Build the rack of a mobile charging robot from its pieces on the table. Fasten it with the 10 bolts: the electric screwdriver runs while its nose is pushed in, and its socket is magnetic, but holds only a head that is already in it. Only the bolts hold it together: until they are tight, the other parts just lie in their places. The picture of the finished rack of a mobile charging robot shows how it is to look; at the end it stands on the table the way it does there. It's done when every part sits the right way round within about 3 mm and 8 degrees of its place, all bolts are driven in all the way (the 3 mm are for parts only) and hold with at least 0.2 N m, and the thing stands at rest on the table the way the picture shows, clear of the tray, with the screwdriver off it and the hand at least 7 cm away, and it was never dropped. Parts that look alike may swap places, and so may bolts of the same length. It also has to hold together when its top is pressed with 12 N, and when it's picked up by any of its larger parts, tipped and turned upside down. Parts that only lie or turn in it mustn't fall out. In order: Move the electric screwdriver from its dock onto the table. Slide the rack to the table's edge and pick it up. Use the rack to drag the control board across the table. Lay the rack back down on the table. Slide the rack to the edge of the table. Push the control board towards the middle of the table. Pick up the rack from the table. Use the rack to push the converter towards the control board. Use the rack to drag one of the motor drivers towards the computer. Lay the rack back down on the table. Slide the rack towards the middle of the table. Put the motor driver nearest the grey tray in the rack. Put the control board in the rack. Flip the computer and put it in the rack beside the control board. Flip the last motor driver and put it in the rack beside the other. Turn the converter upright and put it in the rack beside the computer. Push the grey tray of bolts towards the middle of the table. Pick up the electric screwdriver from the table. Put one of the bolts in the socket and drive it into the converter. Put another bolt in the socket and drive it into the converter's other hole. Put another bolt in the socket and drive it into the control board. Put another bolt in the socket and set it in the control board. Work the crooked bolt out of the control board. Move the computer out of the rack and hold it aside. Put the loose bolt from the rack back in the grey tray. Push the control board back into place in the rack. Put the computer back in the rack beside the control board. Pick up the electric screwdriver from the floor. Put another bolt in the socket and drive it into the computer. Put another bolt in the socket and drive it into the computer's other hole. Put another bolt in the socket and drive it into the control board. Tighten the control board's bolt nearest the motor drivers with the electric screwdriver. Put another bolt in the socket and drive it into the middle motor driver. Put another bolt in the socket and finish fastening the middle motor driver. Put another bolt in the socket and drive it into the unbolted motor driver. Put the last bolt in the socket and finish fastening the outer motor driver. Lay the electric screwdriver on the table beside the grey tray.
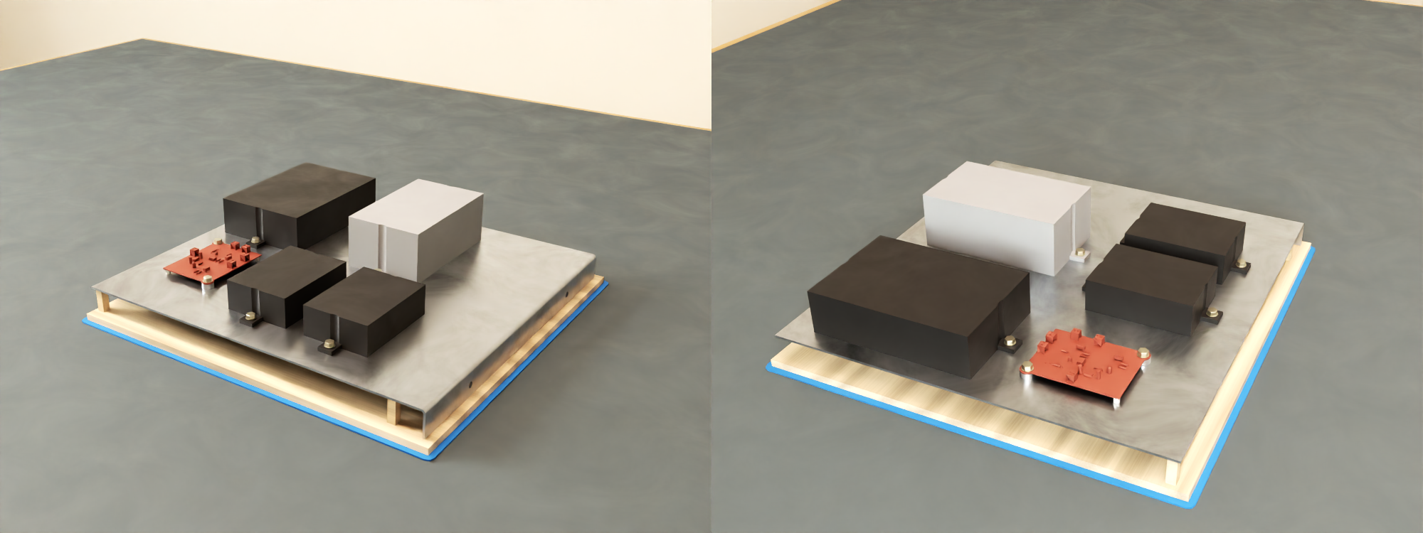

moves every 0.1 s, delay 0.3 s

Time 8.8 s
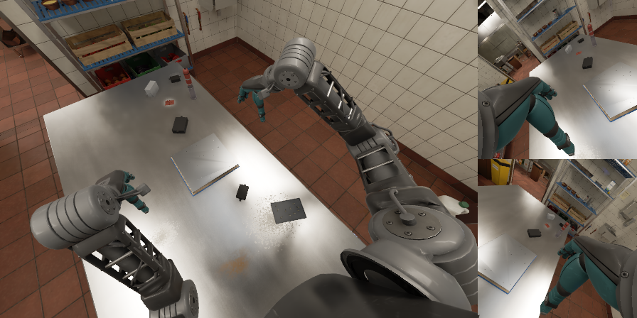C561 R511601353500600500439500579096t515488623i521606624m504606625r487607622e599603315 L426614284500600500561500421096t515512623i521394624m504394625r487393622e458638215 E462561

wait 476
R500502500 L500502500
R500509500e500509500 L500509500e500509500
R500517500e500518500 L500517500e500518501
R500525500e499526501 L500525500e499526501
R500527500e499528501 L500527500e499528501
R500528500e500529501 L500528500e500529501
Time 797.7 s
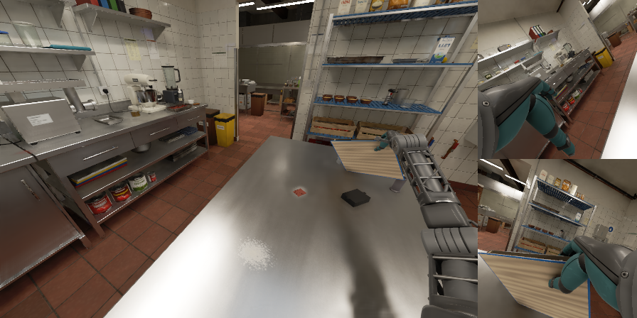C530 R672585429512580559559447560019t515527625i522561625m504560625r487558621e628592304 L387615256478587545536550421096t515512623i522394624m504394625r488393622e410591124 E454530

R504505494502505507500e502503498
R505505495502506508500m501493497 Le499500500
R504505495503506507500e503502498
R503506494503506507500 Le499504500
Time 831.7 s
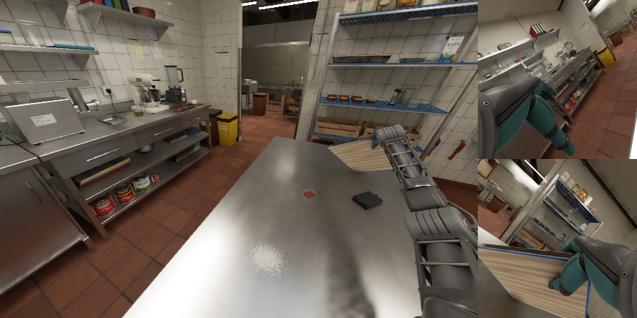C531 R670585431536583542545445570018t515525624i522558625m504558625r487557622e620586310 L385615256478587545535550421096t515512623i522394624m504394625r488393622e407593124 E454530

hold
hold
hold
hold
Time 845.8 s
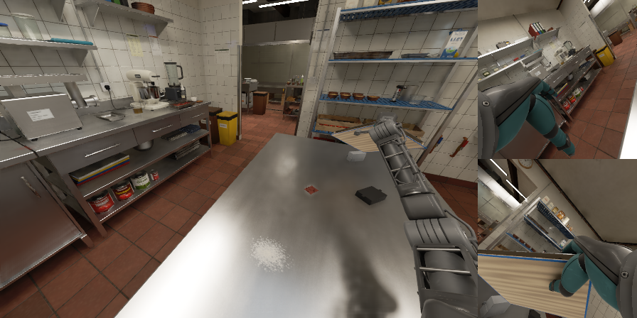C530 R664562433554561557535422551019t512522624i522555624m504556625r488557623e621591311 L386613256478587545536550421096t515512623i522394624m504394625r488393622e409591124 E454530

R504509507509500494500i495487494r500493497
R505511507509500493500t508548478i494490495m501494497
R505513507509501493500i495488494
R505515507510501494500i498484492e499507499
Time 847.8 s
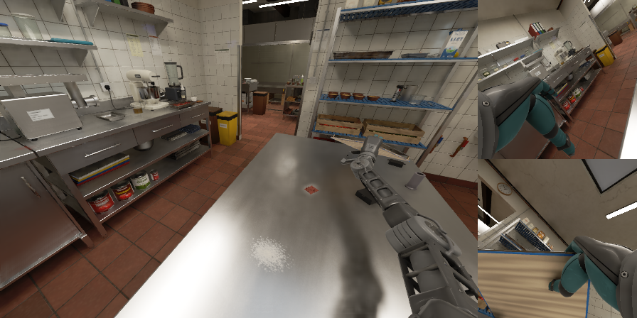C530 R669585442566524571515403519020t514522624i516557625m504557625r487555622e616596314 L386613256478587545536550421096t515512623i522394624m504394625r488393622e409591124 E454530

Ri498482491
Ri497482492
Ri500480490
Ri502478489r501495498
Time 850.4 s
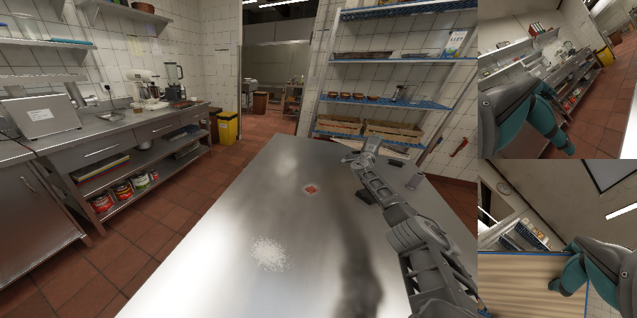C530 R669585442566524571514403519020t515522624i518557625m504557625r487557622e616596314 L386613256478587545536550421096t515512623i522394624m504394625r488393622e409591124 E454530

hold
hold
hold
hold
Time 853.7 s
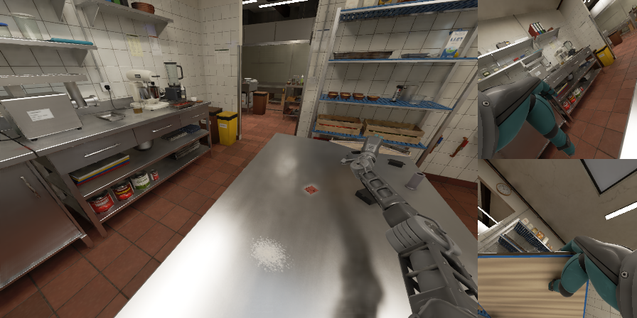C530 R669585441566523571514403518020t513522624i525556625m504558625r487559622e616596314 L386613256478587545536550421096t515512623i522394624m504394625r488393622e409591124 E454530

hold
Ri497483492
Rt507547478i495484493
hold
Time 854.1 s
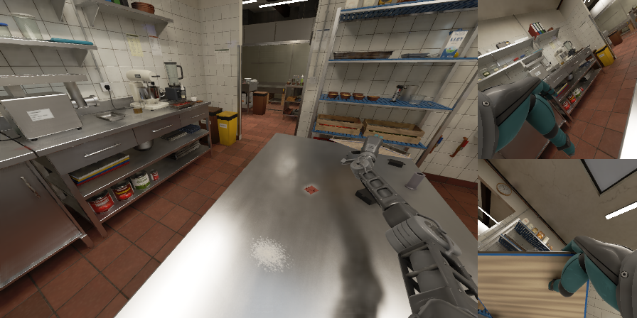C530 R669585441566523571514403519020t514522624i524557625m504558625r487559622e616596314 L386613256478587545536550421096t515512623i522394624m504394625r488393622e409591124 E454530

Rt507547477i498482492
Ri499481491
hold
hold
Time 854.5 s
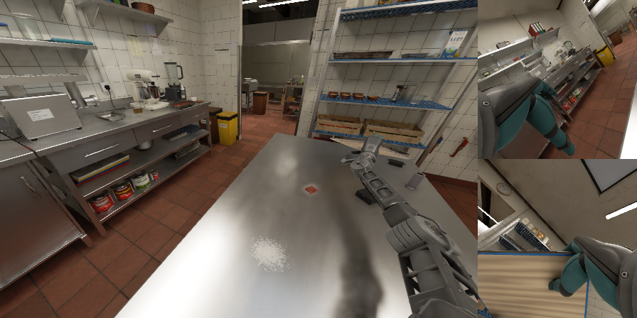C530 R669585441566524571515403519020t514523624i520557625m504558625r488558622e616596314 L386613256478587545536550421096t515512623i522394624m504394625r488393622e409591124 E454530

Ri504479490r500495498
hold
hold
hold
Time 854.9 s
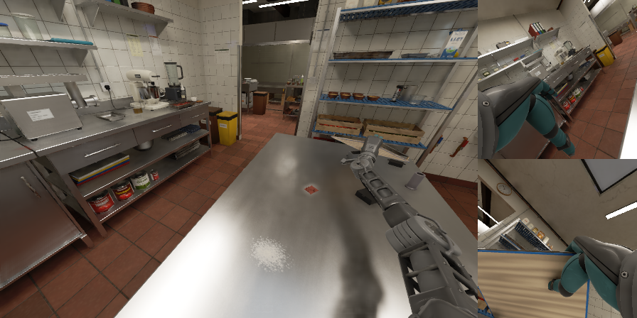C530 R669585442566524571515403519020t514522624i516557625m504557625r488556621e616596314 L386613256478587545536550421096t515512623i522394624m504394625r488393622e409591124 E454530

hold
hold
hold
hold
Rt506547477
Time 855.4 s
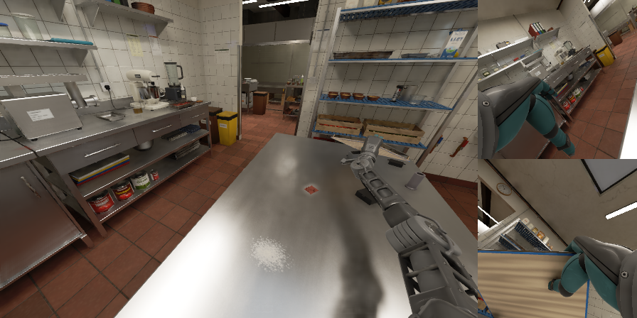C530 R669585442566524571515403519020t514522624i518557625m504557625r487557621e616596314 L386613256478587545536550421096t515512623i522394624m504394625r488393622e409591124 E454530

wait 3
Ri502479490
Rt505547478
hold
Ri499482492
hold
hold
Ri501480490
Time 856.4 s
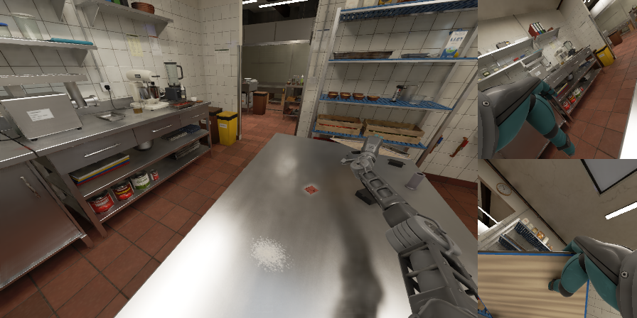C530 R669585441566523571514403518020t514522624i521557625m504557625r487558622e616596314 L386613256478587545536550421096t515512623i522394624m504394625r488393622e409591124 E454530

hold
Ri502478489
Ri503477489r501496498
Ri502478490
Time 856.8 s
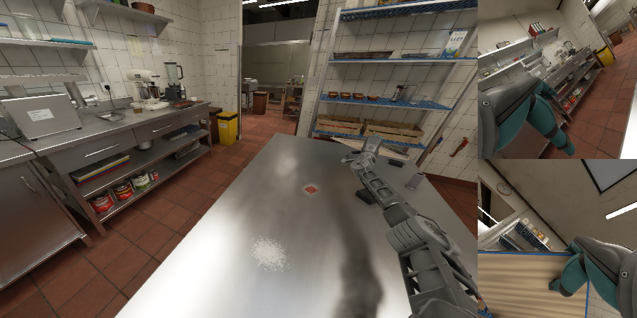C530 R669585442566524571515403519020t514522624i516557624m504557625r487557621e616596314 L386613256478587545536550421096t515512623i522394624m504394625r488393622e409591124 E454530

Ri499482492
Ri497485493
Ri497486494
Rt506547477i497484493
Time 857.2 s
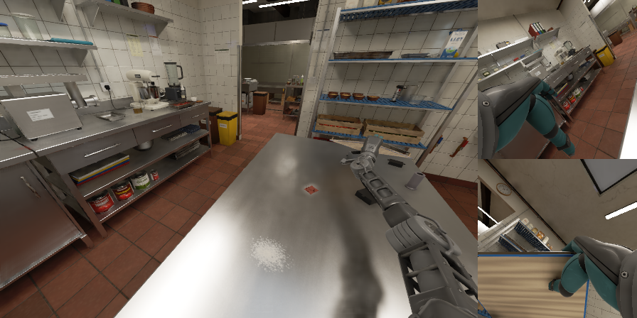C530 R669585441566523571514403518020t514522624i523556625m504558625r487559622e616596314 L386613256478587545536550421096t515512623i522394624m504394625r488393622e409591124 E454530

Ri499482492
hold
hold
Ri498484493
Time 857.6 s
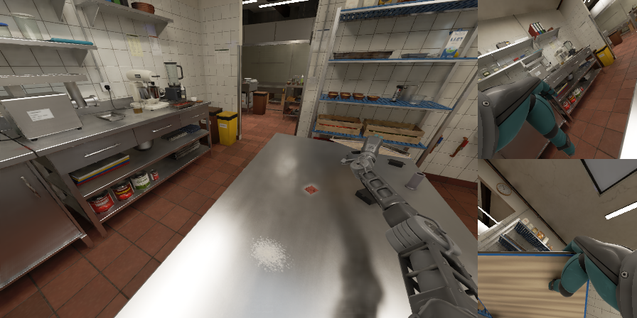C530 R669585441566523571514403519020t514523624i521557625m504558625r487559622e616596314 L386613256478587545536550421096t515512623i522394624m504394625r488393622e409591124 E454530

Rt507547477
hold
R501499503
R504501505
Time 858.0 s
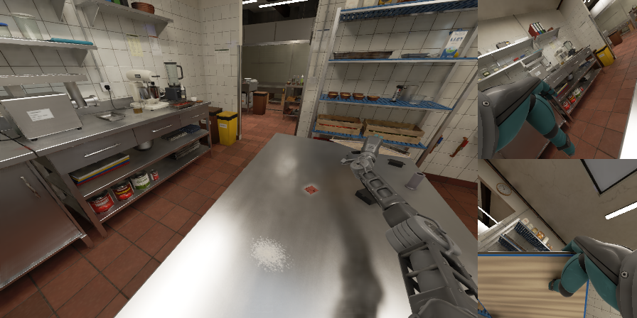C530 R669585441566523571514403518020t514523624i523557625m504558625r487559622e616596314 L386613256478587545536550421096t515512623i522394624m504394625r488393622e409591124 E454530

R507502506502500498500
R508502506
R507501505500500499500i497483493
R506501505498500501500
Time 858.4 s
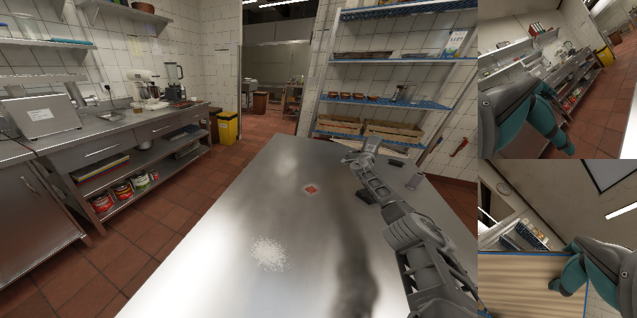C530 R670586443566523571514403518020t515523624i523557625m504558625r487559622e614595315 L386613256478587545536550421096t515512623i522394624m504394625r488393622e409591124 E454530

R505502504497500503500i498482492m500492497
R504502504496501504500i499480490
R503502503495501504500i498480491m501492496
R502501502495500504500i495484493
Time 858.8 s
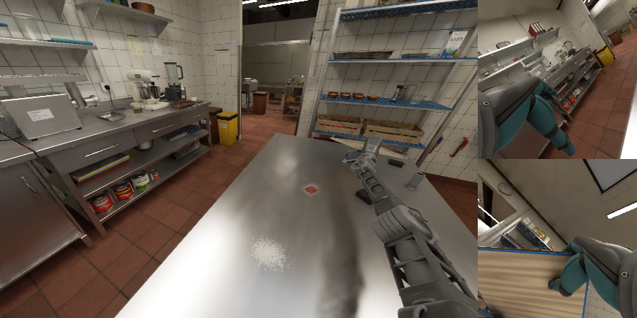C530 R673587445565525571515403520019t516524623i521558625m504558625r487558622e609593320 L386613256478587545536550421096t515512623i522394624m504394625r488393622e409591124 E454530

R502498502495500503500i495487495
R502497502495500504500i499481492
R501497503495500505500i499479491
R500498503495500504500i500478490r500496499
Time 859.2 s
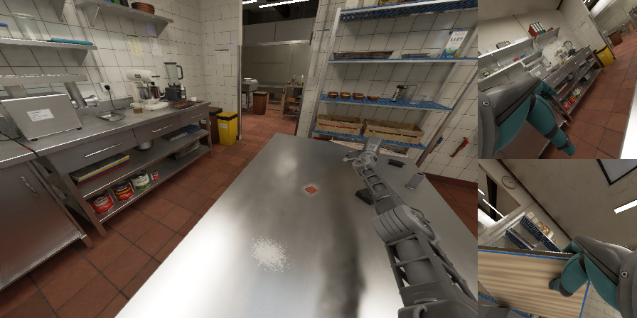C530 R673589445564532569519405526019t515524624i520558625m504558625r487558621e609593320 L386613256478587545536550421096t515512623i522394624m504394625r488393622e409591124 E454530

R501498502496500503500i502477489
Rt502546477i498480491r500498500
Rt502546477i496483493
Ri500480492r501496499
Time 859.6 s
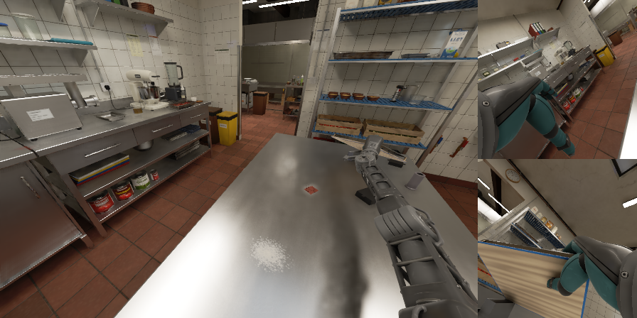C530 R674589446563540567524409532018t518524624i523558625m505557625r487556621e610592319 L386613256478587545536550421096t515512623i522394624m504394625r488393622e409591124 E454530

Ri502476489
Ri498478490
Ri494488495r500494498
Ri496487494r500493497
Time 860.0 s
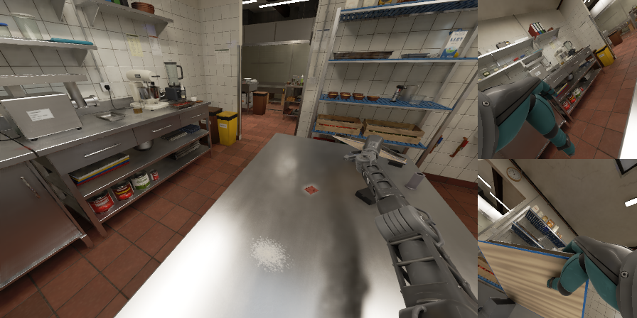C530 R674589446562541566525409533018t519524624i526558625m504557625r487556621e610592319 L386613256478587545536550421096t515512623i522394624m504394625r488393622e409591124 E454530

Ri496485494
Ri497483492
Rt503546477i498482492
Ri498481491
